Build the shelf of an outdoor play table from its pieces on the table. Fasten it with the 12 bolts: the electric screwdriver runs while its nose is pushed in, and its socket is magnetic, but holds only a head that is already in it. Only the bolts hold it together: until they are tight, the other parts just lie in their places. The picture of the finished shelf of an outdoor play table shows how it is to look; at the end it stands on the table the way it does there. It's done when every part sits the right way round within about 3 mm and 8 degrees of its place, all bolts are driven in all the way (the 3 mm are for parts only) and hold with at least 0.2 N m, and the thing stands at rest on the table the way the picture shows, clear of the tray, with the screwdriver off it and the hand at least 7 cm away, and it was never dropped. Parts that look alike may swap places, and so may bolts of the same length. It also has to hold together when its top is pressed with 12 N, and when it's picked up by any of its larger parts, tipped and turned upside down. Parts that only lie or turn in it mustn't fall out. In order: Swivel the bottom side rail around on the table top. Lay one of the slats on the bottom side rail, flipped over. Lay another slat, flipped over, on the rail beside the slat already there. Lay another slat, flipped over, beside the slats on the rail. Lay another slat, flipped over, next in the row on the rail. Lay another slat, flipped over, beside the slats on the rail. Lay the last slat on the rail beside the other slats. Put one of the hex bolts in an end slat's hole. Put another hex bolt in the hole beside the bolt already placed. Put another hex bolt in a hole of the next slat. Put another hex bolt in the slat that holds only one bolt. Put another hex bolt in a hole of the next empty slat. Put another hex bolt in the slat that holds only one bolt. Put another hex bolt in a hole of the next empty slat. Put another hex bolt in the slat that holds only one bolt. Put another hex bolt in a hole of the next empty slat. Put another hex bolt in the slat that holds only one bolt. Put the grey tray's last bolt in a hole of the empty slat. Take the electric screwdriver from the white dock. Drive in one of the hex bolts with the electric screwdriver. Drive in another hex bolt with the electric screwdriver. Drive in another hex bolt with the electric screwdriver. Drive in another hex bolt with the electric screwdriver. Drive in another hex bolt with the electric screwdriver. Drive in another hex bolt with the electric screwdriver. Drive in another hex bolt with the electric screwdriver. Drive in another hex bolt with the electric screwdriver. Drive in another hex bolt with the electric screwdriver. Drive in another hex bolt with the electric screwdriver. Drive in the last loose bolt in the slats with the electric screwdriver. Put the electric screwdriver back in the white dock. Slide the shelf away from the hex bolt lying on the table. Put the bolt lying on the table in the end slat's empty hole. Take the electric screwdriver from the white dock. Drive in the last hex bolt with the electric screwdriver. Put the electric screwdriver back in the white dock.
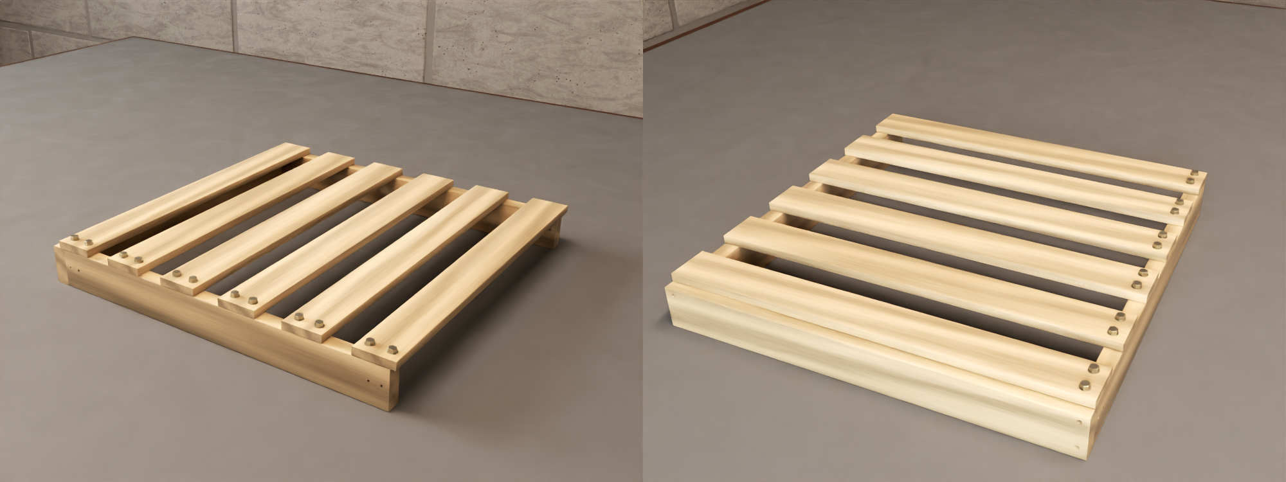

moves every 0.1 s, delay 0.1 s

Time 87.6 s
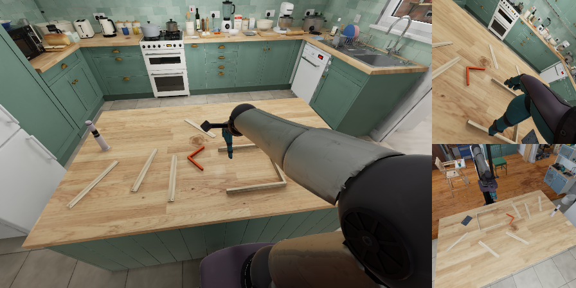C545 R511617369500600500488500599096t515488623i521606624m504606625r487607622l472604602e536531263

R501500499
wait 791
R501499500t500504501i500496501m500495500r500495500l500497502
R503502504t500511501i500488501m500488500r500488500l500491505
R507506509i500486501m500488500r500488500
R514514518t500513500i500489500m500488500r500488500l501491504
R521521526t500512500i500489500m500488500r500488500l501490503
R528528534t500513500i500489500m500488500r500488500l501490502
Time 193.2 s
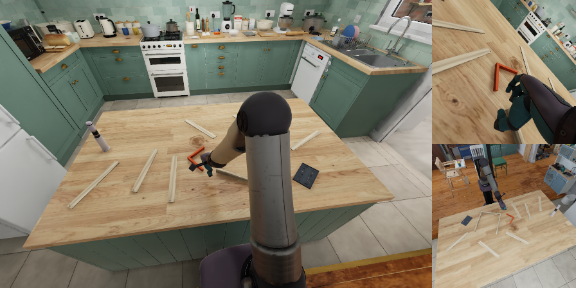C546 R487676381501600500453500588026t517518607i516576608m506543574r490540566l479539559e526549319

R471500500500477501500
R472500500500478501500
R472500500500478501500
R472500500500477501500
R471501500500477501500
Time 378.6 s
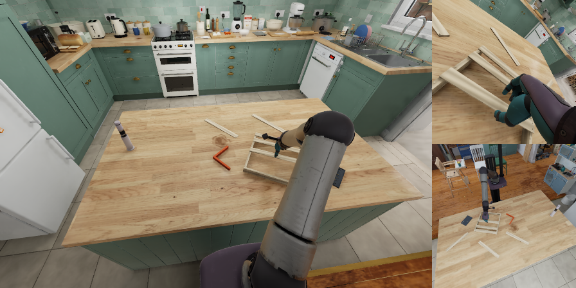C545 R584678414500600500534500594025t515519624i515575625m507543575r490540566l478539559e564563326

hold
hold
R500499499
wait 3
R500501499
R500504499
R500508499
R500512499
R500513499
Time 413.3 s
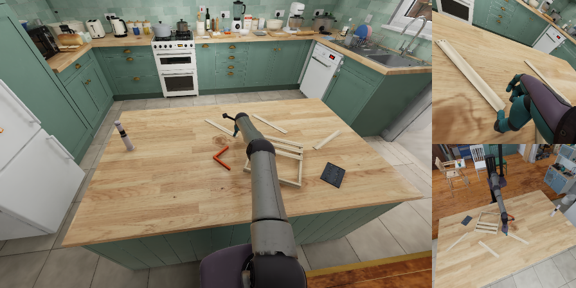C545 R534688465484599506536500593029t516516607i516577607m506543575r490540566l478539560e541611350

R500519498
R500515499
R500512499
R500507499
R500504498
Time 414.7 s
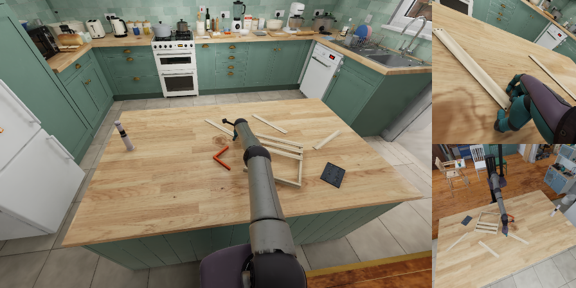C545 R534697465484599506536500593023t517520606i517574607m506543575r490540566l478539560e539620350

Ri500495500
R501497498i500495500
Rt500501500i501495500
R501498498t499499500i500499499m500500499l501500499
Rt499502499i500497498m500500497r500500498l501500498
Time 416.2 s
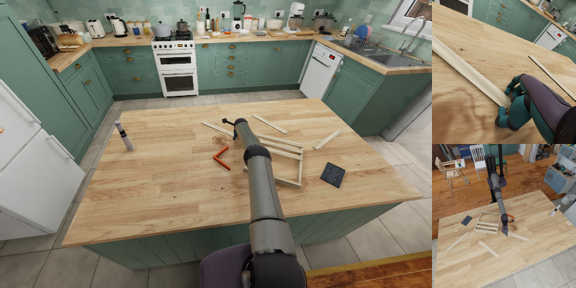C545 R534696465484599506537500593017t517524607i517568608m507543565r490540558l479541553e539619350

R487499489500495500500m500501498r500501499
R479499483500493500500m500501499l500501499
R473498478500490500500m500501499r500501499e506467498
R469498475500489500500r499501499
R467499473500488501500
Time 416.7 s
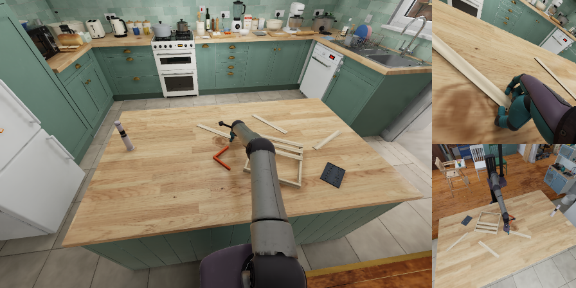C545 R525696458484599504526500597017t517524607i517568608m507545563r490542556l478542551e541606350

R467499473500487501500r500502499
R467499473500487500500
R467499474500487500500
R466499474500488500500
R466499474500488501500
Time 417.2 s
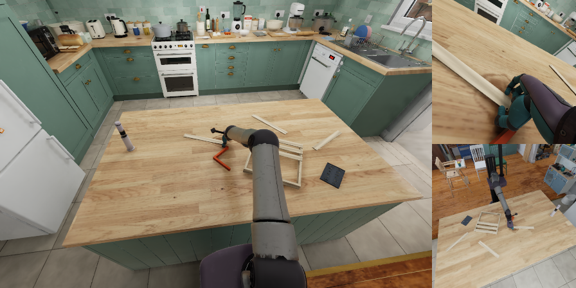C545 R510697447483599502507500600017t518525607i517568608m507545563r490543556l478542551e540596348

R466499473500488501500
R466499473500487500500t500507497i502490496
R467500474500487500500
R467499474499488500500
R467499474499488500500
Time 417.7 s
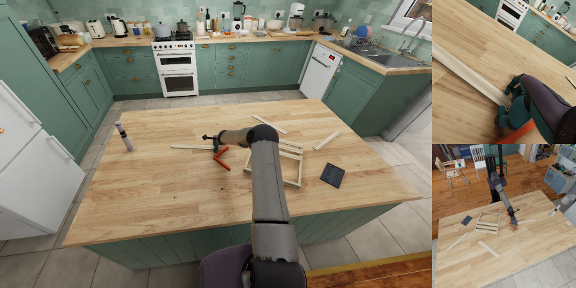C545 R497697436483599499490499599017t518525607i517568608m507545563r490544555l479542551e538591347

R466499474500488500500
R467499476500488500500t500508497
R470499477500489501500
R477499481500491501500
R484500486500493500500
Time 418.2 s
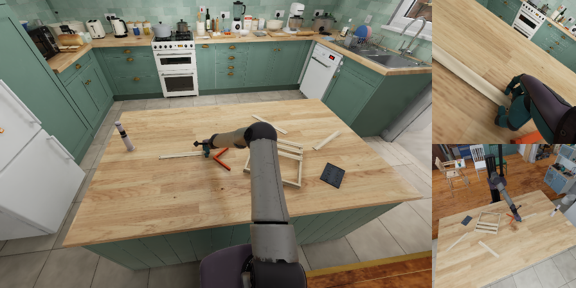C545 R482697426484599495472500596016t517525607i518567608m507545563r490544555l479542551e536588346

R491500492
Re504505500
hold
hold
hold
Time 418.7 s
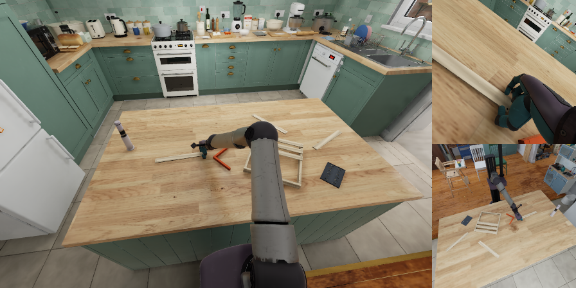C545 R479696423484599495468500595016t517525607i518568608m507545563r490544555l479542551e536587345

hold
Rt501505498i501493498
Rt500502499i500498499
Rt500499500i500501500
Rt500496501i500504500
Rt499494501i499506500m500500501
Rt498492500i498511499m500499505r500498504l500498504
Ri499507499m500499506r500497506l500497505
Ri500503500m500500506r500498507l500498507
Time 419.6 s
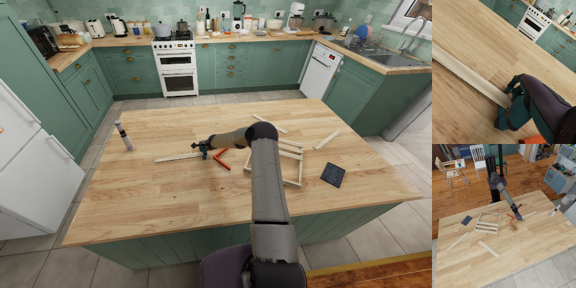C545 R479696423484599495468500595026t516519607i517574608m507545564r490543556l479541552e537587345

Rm500500506r500499506
Rt501500500i500499500m500499505r500499504l500500503
Rm500499504r500499503
Rl500500501
Rr500500501
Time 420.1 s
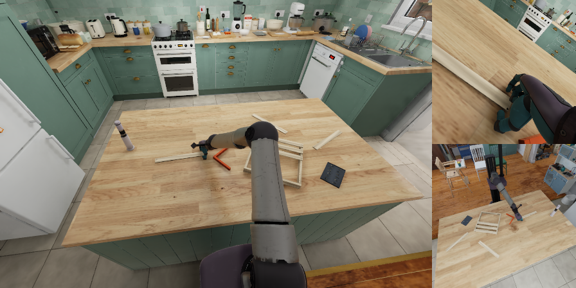C545 R479696423484599495468500595029t516516607i516577607m507543574r490540566l479539559e537587345

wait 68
R500498499
R500495499
R500491499
R501482499
R501474499t500501500
R497468498t500503500i500497500m500500499r500500499
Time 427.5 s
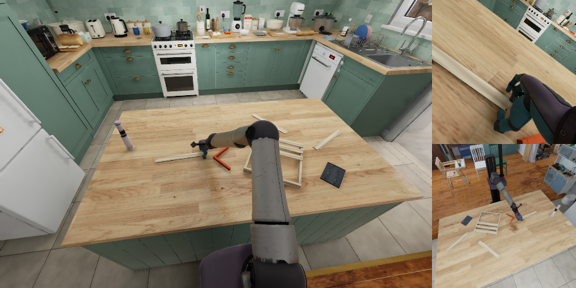C545 R479692423484599495468500595029t516516607i516577607m507543574r490540566l479539559e538584344

R491465497500501499500t500508499i501493499m500500497r500500497l500500498
R479466494500502497500t500501499i500499500m499500500r499500500l501500500
R467469492501504495500t500499500m500500501r500500501l500500501
R455477489502505494500l500500501
R448483488502506493500
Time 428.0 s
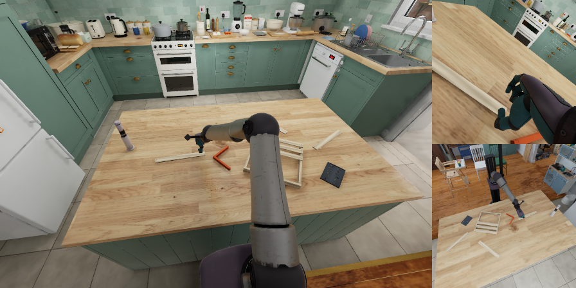C545 R470678421488599496471501596025t516519606i516575607m506543574r490540566l479539560e525573338

R445492488502506492500t500499500
R446500488503506492500
R455508490503504493500
R466513492502503495500
R481514495501502497500
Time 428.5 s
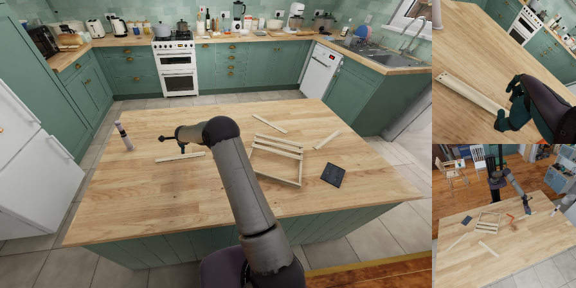C545 R448677417499600500479500598026t516518607i516575607m507543574r490540566l479539559e499575331

R491512497
R498507499
hold
hold
hold
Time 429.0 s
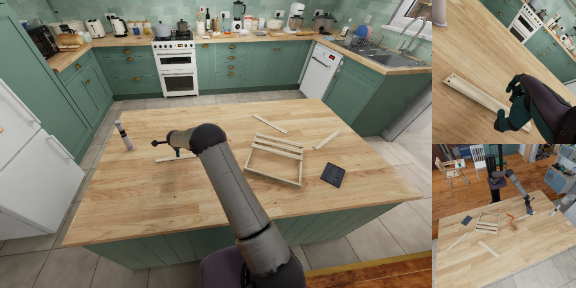C545 R445681416500600500480500598026t516518607i516575607m507543574r490540566l479539559e496578331

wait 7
R500500499
R500503499
R501508499
R501514499
R501520499
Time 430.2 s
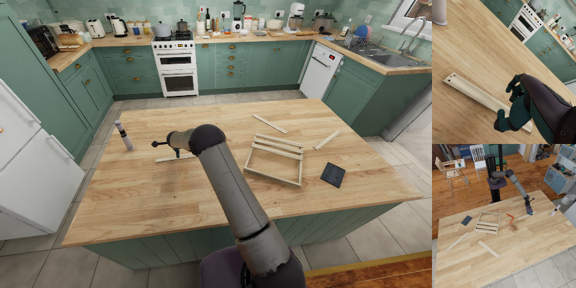C545 R445684416500600500480500598026t516518607i516575607m506543574r490540566l479539559e495580332

R501523499
R501524498
R501520499
R502517499
R501512500
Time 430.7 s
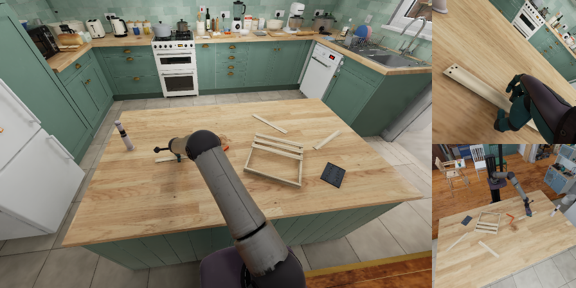C545 R445694416500600500480500598026t516518607i516575607m507543574r490540566l479539559e492586333

R501509499
R501505499
R501502499
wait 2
Ri500501501
hold
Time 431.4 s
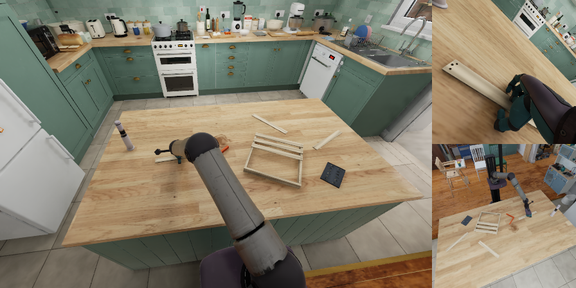C545 R445696416500600500480500598027t516518606i516576608m506543574r490540566l479539559e491588333

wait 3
R501499499t499500500
hold
Ri499502501
hold
hold
Rt501500500
hold
Rt501505500i500496500
Ri501495500
hold
Ri500495500
Rt500501500i500495500
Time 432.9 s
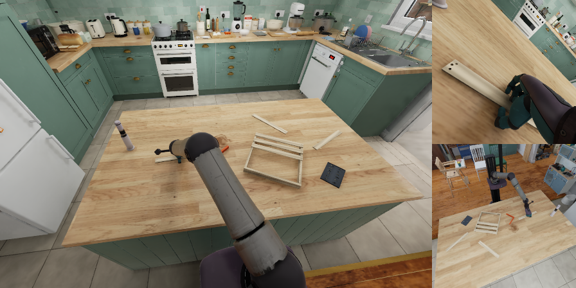C545 R445697416500600500480500598020t517522606i517571608m507543574r490540566l479539559e491588333

Ri500495500
Rt501503500i500499500
Rt500501499i500498499
Rt500505498i501495498m500500498r500501498l500500498
R501499499t501509497i502490496m500500497r500500497
Rt501510497i502490496m500500497l501500497
Rt501511497i502488496m500500497r500500497
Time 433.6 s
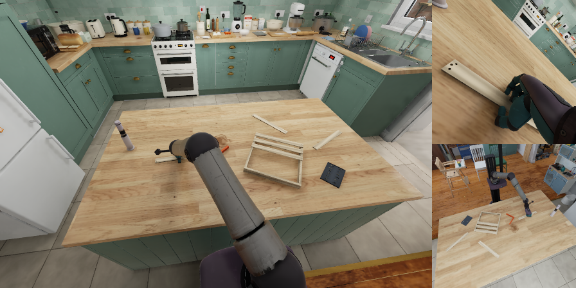C545 R445697416500600500480500598016t517524606i517567607m507543572r490541564l479539558e491588333

Rm500500497r500500497l501501497
Rm500500497r500500497
Rm500500497r500500497l500500498
Rt501511496m500500497l500500498
Rm500500497r500501497l500500498
